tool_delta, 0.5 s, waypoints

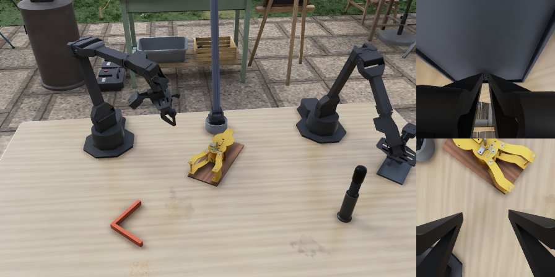R -128 692 1031, 26 96 6, 23 0 -97, 54. L 764 901 1056, 51 76 40, -62 0 78, 6. Camera 918, 0 60 80, 100 0 0

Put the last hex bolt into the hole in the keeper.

R515493532517508539500 L482498454505501496494
